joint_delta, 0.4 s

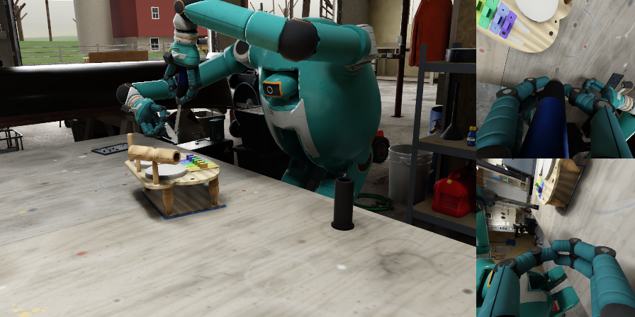R joints 47 65 -23 92 -49 72 -97, 476 -187 122, -7 91 -41, 33 -36 -87, 0, tips 0 -5 128, 12 3 129, -12 4 130. L joints 108 42 -57 90 -82 92 5, 502 -18 245, -1 -28 -96, 38 -89 26, 17, tips 0 17 145, 12 -17 146, -12 -16 147. Torso joints 415. Base. Camera 1105 1008 383, -59 -76 -26, -79 62 -3

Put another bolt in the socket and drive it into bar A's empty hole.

R557603409463508522873500t500500500i500500500m500499499 L521504474438503555517485t500475487i500525487m500518493 B500500500
